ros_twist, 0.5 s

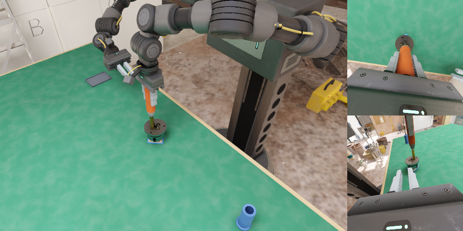R 477 -261 180, -2 96 -29, 100 2 1, 17. L 520 -46 218, 1 0 -100, 0 -100 0, 33. Base. Camera 885 548 827, -44 -56 -71, -78 62 0

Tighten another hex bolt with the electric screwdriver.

right_twist: {linear: {x: 0.000, y: 0.000, z: 0.000}, angular: {x: 0.00, y: 0.00, z: 0.00}}
right_gripper: {position: 0.017}
left_twist: {linear: {x: 0.000, y: 0.000, z: -0.003}, angular: {x: 0.00, y: 0.00, z: 0.00}}
left_gripper: {position: 0.000}
cmd_vel: {linear: {x: 0.000, y: 0.000}, angular: {z: 0.000}}
